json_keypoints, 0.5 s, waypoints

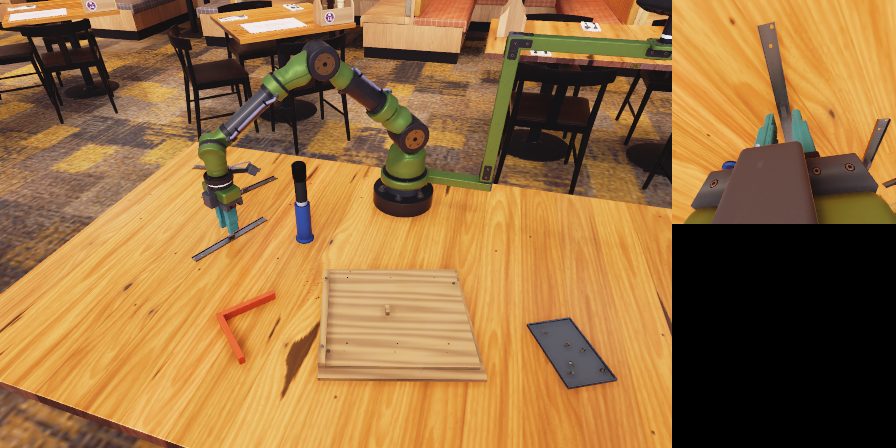R 300 -394 45, 0 0 -100, -42 -91 0, 24. Camera 1059 164 720, -75 -26 -60, -31 95 -2
{"arm": {"points": [299.8, -393.7, 165.4, 309.4, -373.6, 45.4, 291.0, -413.8, 45.4]}}

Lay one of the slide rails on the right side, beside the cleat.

{"arm": {"points": [300.6, -393.8, 139.1, 309.9, -373.7, 19.1, 291.6, -413.8, 19.0]}}
